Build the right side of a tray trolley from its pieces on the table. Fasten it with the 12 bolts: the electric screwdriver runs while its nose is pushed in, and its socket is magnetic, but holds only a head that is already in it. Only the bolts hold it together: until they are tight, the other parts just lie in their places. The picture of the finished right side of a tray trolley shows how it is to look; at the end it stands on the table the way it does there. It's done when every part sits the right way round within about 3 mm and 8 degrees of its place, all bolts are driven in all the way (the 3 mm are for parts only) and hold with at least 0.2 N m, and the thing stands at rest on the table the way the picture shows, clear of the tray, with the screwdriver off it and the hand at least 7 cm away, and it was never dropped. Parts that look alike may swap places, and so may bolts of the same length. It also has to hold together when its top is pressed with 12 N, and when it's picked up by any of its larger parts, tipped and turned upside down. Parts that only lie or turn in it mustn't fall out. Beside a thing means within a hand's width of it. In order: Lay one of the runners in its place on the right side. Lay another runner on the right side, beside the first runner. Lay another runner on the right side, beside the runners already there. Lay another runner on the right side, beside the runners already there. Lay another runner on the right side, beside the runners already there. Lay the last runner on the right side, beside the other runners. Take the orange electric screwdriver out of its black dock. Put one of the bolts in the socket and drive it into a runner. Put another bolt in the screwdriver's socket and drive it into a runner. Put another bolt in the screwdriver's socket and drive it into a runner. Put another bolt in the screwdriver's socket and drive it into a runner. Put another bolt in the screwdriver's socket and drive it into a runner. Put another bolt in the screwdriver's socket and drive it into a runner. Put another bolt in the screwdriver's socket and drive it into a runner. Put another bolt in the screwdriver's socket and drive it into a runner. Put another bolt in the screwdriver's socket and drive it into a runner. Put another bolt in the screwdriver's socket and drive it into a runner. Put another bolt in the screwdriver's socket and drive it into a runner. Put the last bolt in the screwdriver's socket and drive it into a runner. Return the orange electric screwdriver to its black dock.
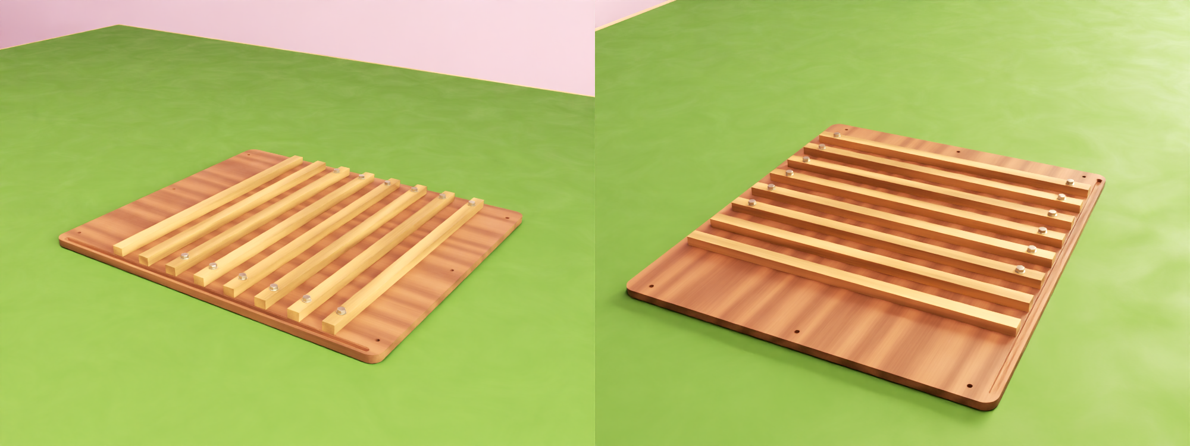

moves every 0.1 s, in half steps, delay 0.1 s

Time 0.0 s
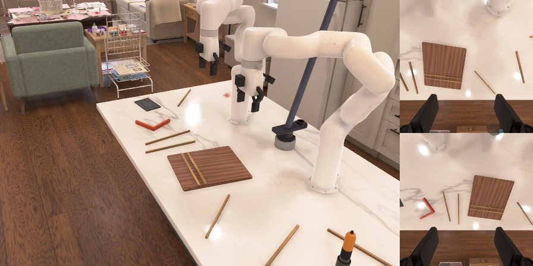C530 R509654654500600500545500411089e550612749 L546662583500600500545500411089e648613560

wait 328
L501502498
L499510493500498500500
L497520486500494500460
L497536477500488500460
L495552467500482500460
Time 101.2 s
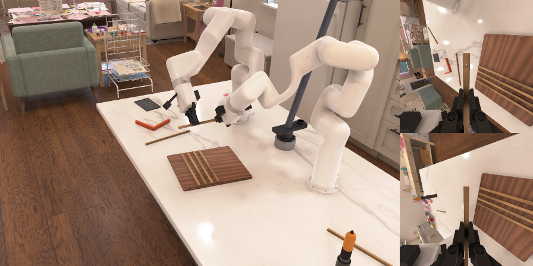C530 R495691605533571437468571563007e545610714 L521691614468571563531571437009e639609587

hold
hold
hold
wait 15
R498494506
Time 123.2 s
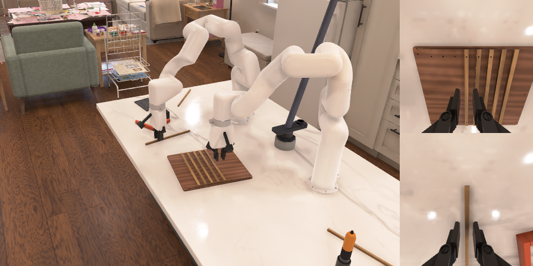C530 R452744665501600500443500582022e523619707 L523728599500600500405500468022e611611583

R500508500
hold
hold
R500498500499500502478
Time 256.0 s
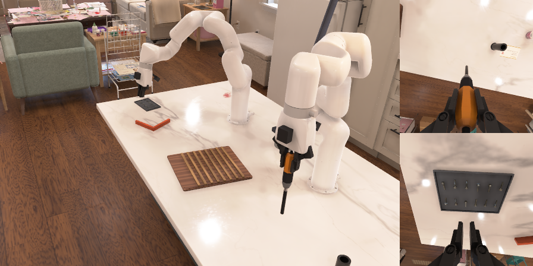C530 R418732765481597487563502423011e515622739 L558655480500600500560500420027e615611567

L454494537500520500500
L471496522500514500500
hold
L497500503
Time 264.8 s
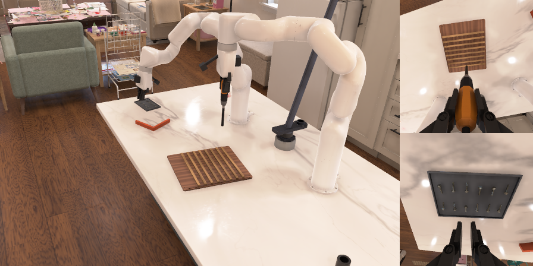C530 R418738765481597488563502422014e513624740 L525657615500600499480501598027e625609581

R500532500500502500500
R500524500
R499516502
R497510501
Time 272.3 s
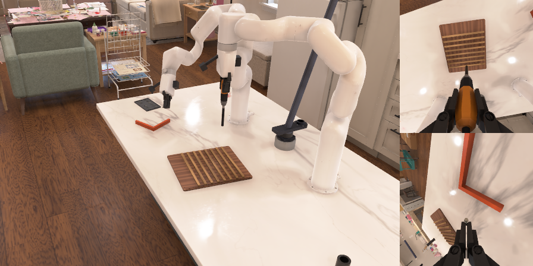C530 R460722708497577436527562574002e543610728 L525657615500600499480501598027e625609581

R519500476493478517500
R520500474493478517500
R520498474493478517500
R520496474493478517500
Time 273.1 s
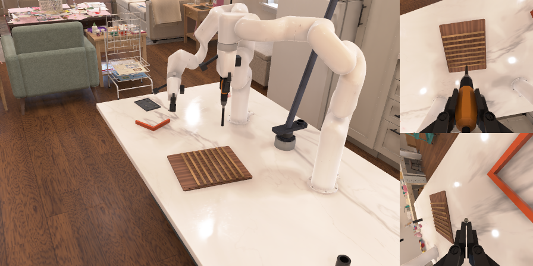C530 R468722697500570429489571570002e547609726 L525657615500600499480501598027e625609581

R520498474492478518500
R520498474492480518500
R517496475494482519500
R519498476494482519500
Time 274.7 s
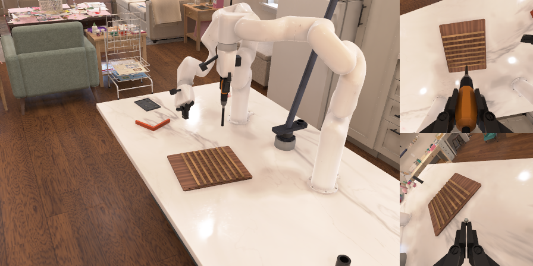C530 R484720675505553415419552528002e553609722 L525657615500600499480501598027e625609581

R519498476491486520500
R519498476490486522500
R519498476490484522500
R520498474490486524500
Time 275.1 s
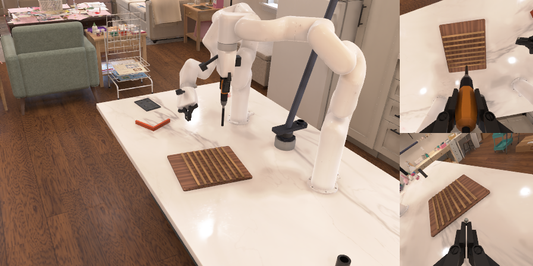C530 R489719669506547412408538514002e553609722 L525657615500600499480501598027e625609581

R516496479491488520500
R512498488495494511500
hold
hold
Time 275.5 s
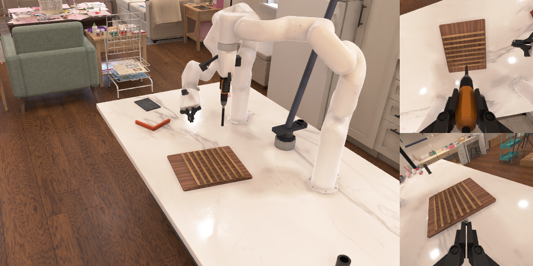C530 R492719666507545411405529508002e554609721 L525657615500600499480501598027e625609581

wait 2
R501500498499498502500
R507500490498494510500
R514498478494490519500
R520498474490488522500
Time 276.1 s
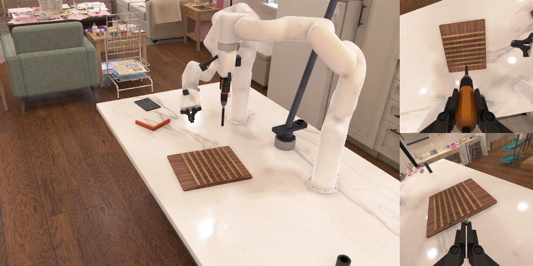C530 R492719665507544410403524504002e554609721 L525657615500600499480501598027e625609581

R520498474490488524500
R521500472490488522500
R518500469492490518500
R516500463494494515500
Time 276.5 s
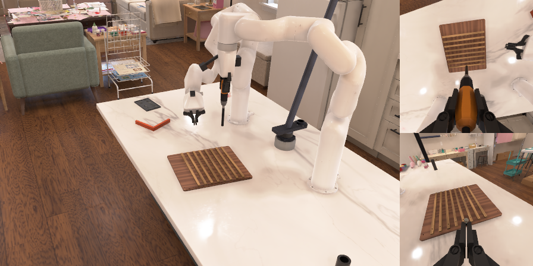C530 R497719658509538408400506493002e553609721 L525657615500600499480501598027e625609581

R511498459495496511500
R509500460497498507500
R505500463
R504500476
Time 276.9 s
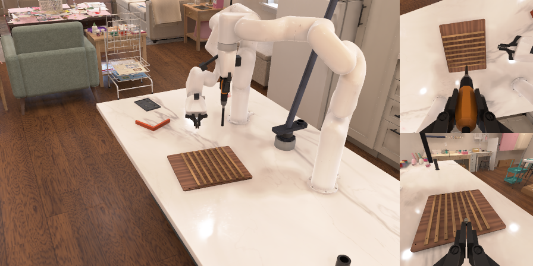C530 R499719650509536407400500491002e552609720 L525657615500600499480501598027e625609581

R503498484
hold
R499500497
hold
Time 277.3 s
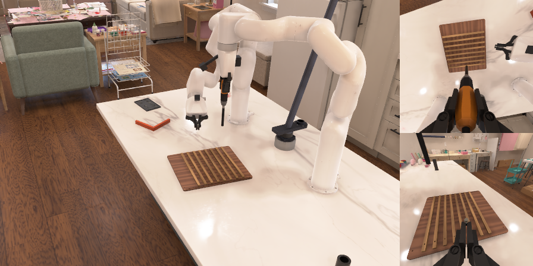C530 R499718647508536407400500491002e552609720 L525657615500600499480501598027e625609581

hold
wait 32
L497500503
L489500510
L477504523
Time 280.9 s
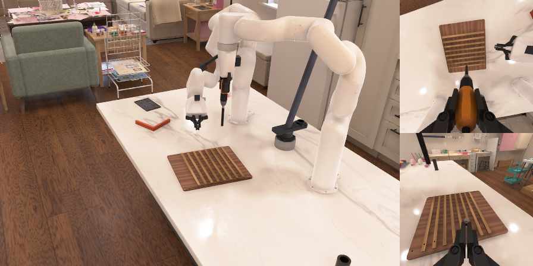C530 R499718647508536407400500491002e552609720 L524657616500600499480501598027e624609582

L464508543
L450512559
L443514567
L440514563
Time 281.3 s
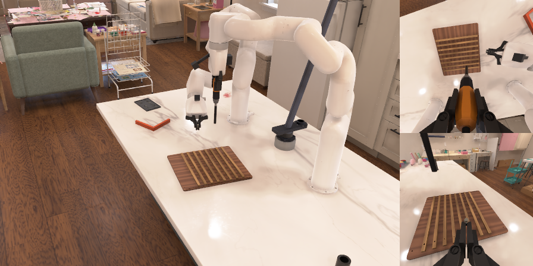C530 R499718647508536407400500491002e552609720 L515659627500600499480501598027e612611588

L438514567
R500500500500498500500 L446516564
L451518553
L464520539
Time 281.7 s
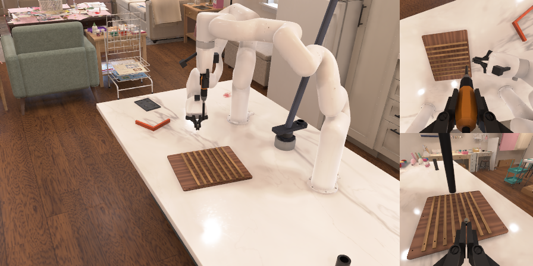C530 R499718647509536407400500491002e552609720 L504662639500600499480501598027e600617594

L476514525
L487506514
hold
L499500502
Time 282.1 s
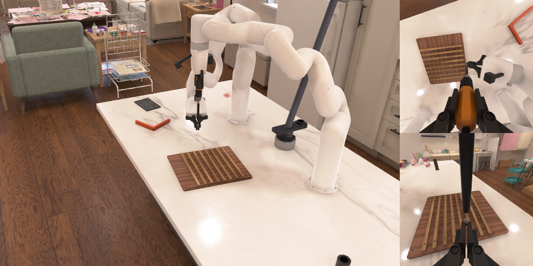C530 R499718647509536407400500491002e551609720 L499665644500600499480501598027e593622598

hold
hold
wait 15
L501504498
L501510498
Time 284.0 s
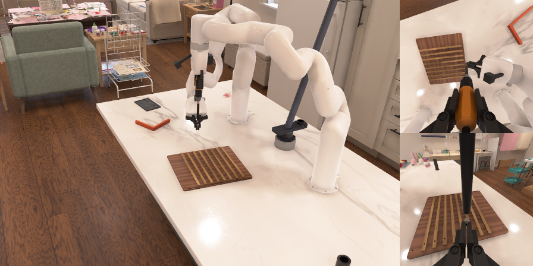C530 R499718647509536407400500491002e551609720 L499665644500600499480501598027e593622598

L501516498
L502516501
L500514500
R500498500 L500510500
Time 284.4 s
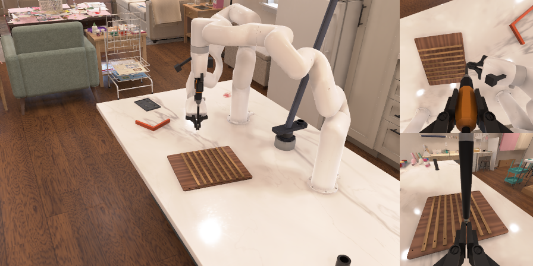C530 R499718647509536407400500491002e551609720 L499669644500600499480501598027e594621598

L501506498
L500502500
L500502500
L500502500500502500500
L500502500500516500500
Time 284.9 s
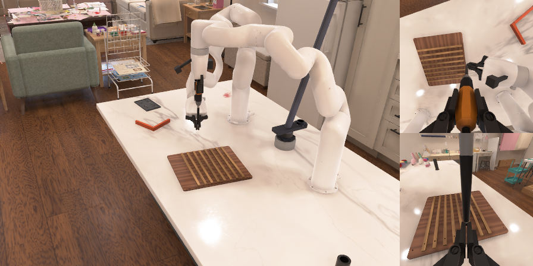C530 R499718647509537407400500491002e552609720 L500670644500600499480501598027e595621598

L500502500500530500500
L500502500500536500500
L500502500500538500500
L500502500500540500500
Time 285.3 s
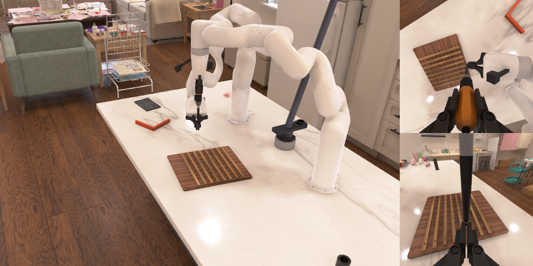C530 R499718647509537407400500491002e552609720 L500670644500600499502501600027e594621597

L500502500500540500500
L501502498501538498500
L501500498501538498500
L502500501500540500500
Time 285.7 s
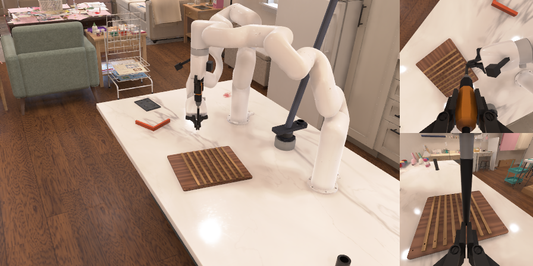C530 R499718647509537407400500490002e552609720 L500671643500600500530501595027e594620597

L502500501500540500500
L501500498501538498500
R500500500 L501500498501538498500
L500500500500538500500
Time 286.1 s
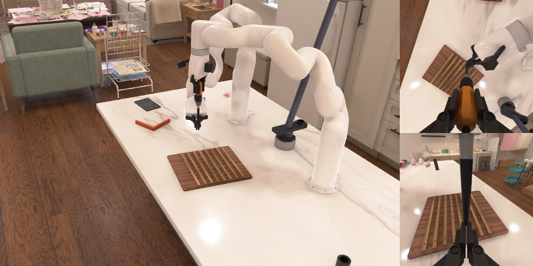C530 R499718647509537407400500490002e552609720 L500671643499600500557500582027e594620596

L502500501498538499500
L500500500501538498500
L501500498501540498500
L502500501500538500500
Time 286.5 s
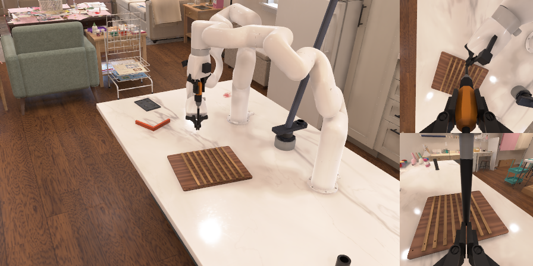C530 R499718647509537407400500491002e552609720 L500671643499600500578500563027e594620595

L501500503498536499500
L500502500499522497500
L499504497501508498500
L501502498
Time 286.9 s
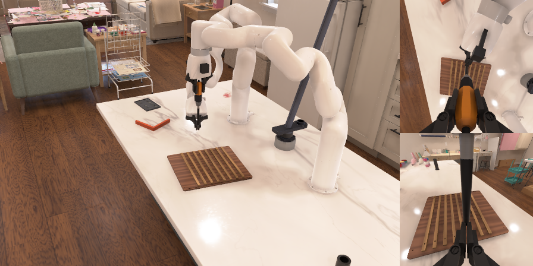C530 R499718647509537407400500491002e552609720 L500671643499600500589500545027e593620595

L500500500
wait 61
R500500500500500500514
R500500500500500500505
hold
hold
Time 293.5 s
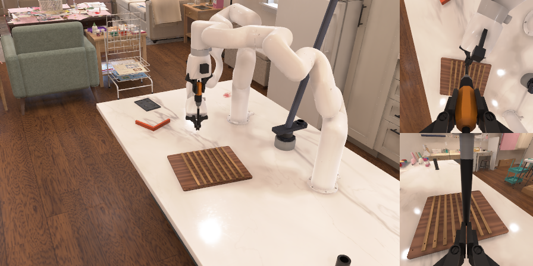C530 R499719647509537407400500490002e552609720 L500671643500600500589500545027e594620595

hold
hold
hold
hold
hold
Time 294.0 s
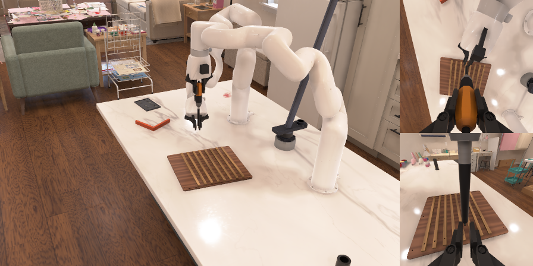C530 R499718647509537407400500491011e552609720 L500672643500600500589500545027e593621595

hold
hold
R499500502
R499500506 L500496500
R497498516 L502494501
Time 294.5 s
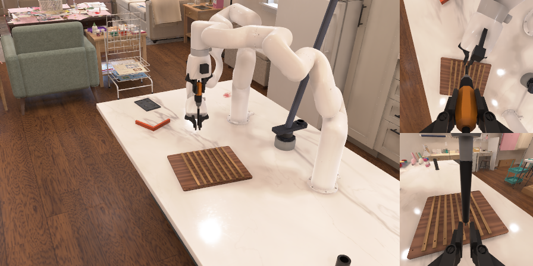C530 R499718647509537407400500490011e552609720 L500671643500600500589500545027e593620595

R497498527 L502492501
R495498541 L503492493
R497500553 L504492480
R493500562501502498500 L509498460
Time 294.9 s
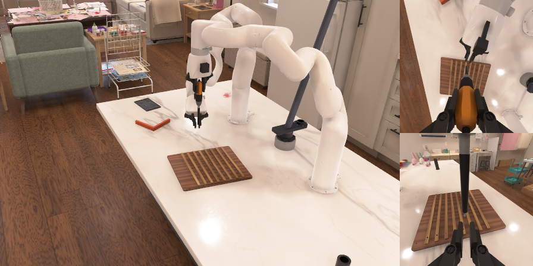C530 R499718653509537407400500491011e553609721 L500670643500600500589500545027e594620594

R490500563502502496500 L514504443
R487498560503504493500 L517508425
R488500554504504486500 L520510415
R485502544505506483500 L519516406
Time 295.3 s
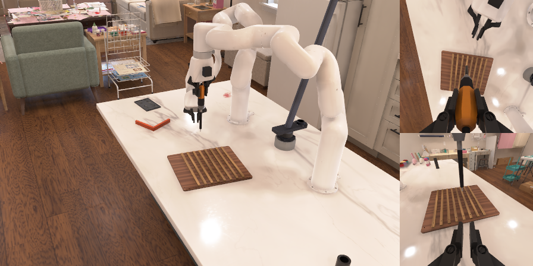C530 R497718667508538408400504494011e554609722 L503671629500600500589500545027e603614588

R484504537509508480500 L522520403
R483502530510510478500 L523522401
R484502528510512476500 L522520398
R485502524510514476500 L522520398
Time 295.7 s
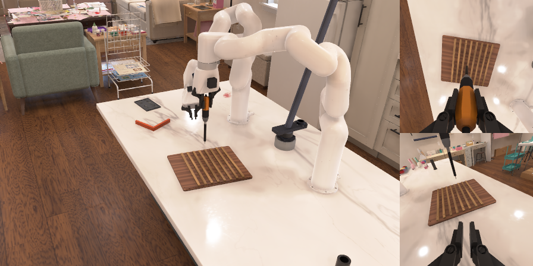C530 R494718675508541409402518500011e553609723 L507675611500600500589500545027e611611584

R481502524510514476500 L524520399
R482502523510514476500 L520522408
R483500523510514476500 L517530420
R483500523510516476500 L513540436
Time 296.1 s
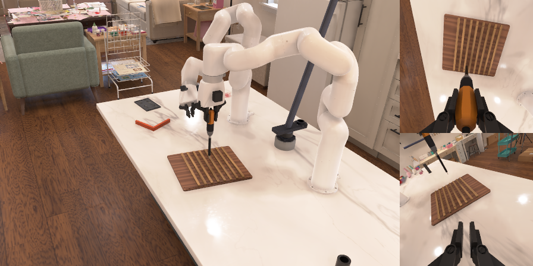C530 R490719680506547412407535512011e553609723 L512680590500600500589500545027e618610581

R481502524509516475500 L509542458
R483504523509516475500 L504544480
R483502523510516478500 L501538492
R483500525510516478500 L499530497
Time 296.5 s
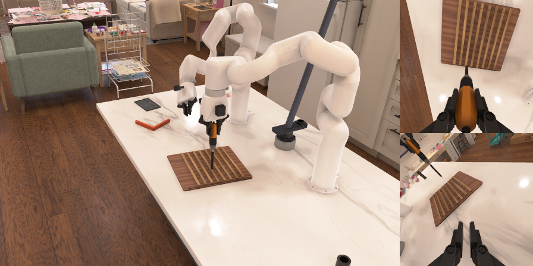C530 R486720685505552415419551527011e553609724 L514690580500600500589500545027e619609580

R480500526510516478500 L500520500
R483502525510516476500 L499510502
R483502523510518478500
R483502523508518477500
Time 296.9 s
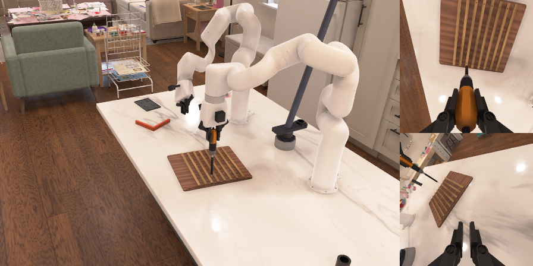C530 R483720690504557418430561538011e553609724 L514694580500600500589500545027e618610580

R483502523508518477500
R483500523510518478500
R485500524509518480500
R485502524509520480500
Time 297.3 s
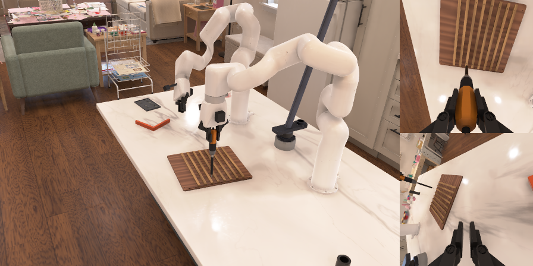C530 R479720695503561421447568551011e552609725 L514694580500600500589500545027e618610580

R484504521509520480500
R482502523509518480500
R483502525509520480500
R483500525509520480500
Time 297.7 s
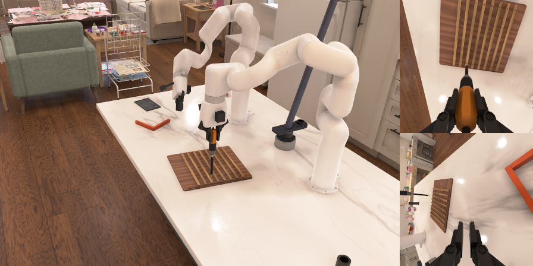C530 R475720701501566425469571563011e551609725 L514694580500600500589500545027e618610580

R483500525508520482500
R483502525508522482500
R483502523508522482500
R481500524508520482500
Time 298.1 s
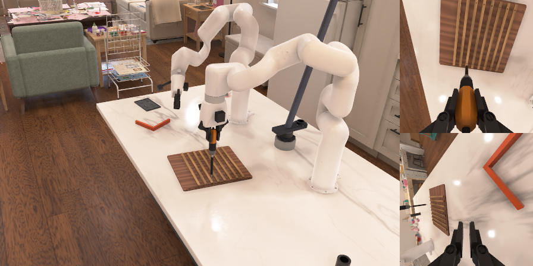C530 R472721706500570429487571569011e550609726 L514694580500600500589500545027e618610580

R483502525508522482500
R483502523508524482500
R483500523507522483500
R483502523505522483500
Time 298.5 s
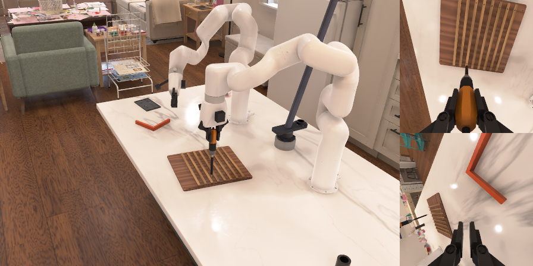C530 R468721711498574433509567574011e548609727 L514694580500600500589500545027e618610580

R484502521505522483500
R482500523507524483500
R483500525509524484500
R484504526507524483500
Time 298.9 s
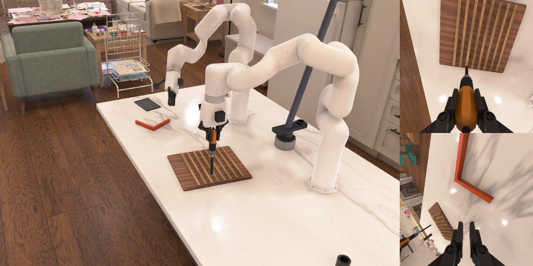C530 R464721717497578437532560573011e546609728 L514694580500600500589500545027e618610580

R483502525507524483500
R484504526507526483500
R483500525506524485500
R483500525506524485500
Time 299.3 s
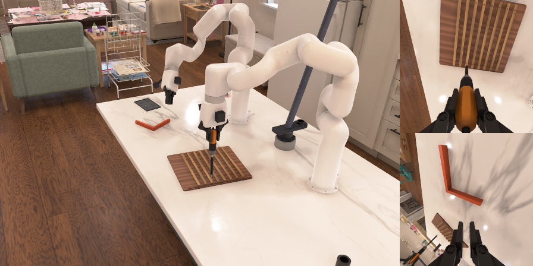C530 R460722722495581442552551568011e544609729 L514694580500600500589500545027e618610580

R483500525506524485500
R485502524506524487500
R483500525506526487500
R483500525506526487500
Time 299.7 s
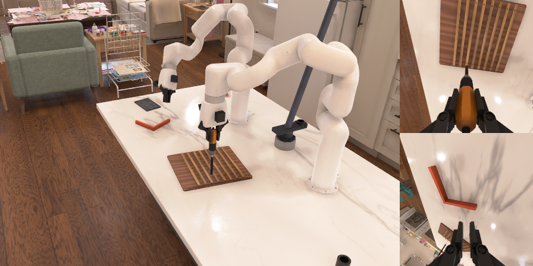C530 R457722728494584446569542559011e543610730 L514694580500600500589500545027e618610580

R483502525507526488500
R483502523507526488500
R484504521506526487500
R483502525506528487500
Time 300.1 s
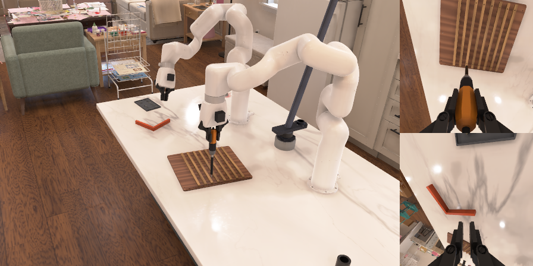C530 R454722732492587451581534547011e541610731 L514694580500600500589500545027e618610580

R483502525505528489500
R483502523505528489500
R485502524505526489500
R483498523506526492500
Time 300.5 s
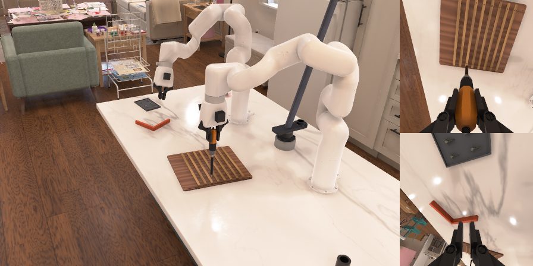C530 R450723738491590457593523528011e539611733 L514694580500600500589500545027e618610580

R485500524506526492500
R484502521504528491500
R481500524504528491500
R483502523504528491500
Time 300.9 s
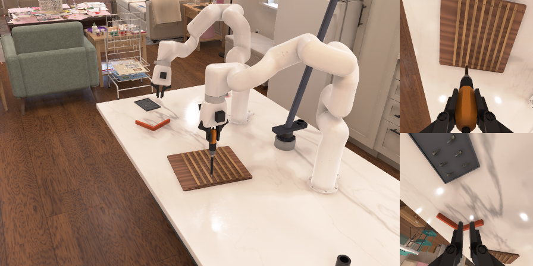C530 R447723743489592461598517512011e537611733 L514694580500600500589500545027e618610580

R483502523506528492500
R483502525506528492500
R481500524503528493500e493504512
R483500525503528493500
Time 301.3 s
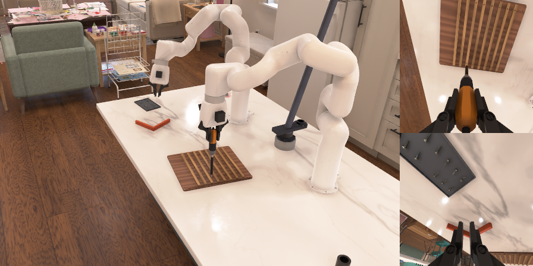C530 R443723748487594467599510491011e535612735 L514694580500600500589500545027e618610580

R483500525505528493500
R482500523505528493500
R483500525502530494500
R486498518502520496500
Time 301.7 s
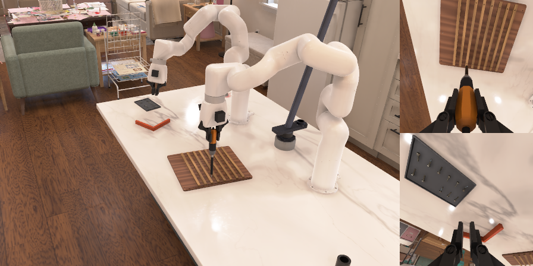C530 R439724753486595473595505471011e533613737 L514694580500600500589500545027e618610580

R496502509501510498500
hold
R500498500
hold
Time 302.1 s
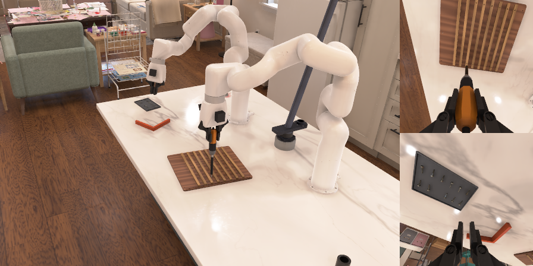C530 R437723756485596475592504461011e532613737 L514694580500600500589500545027e618610580

hold
hold
R496500505501506498500
R489500515503516497500
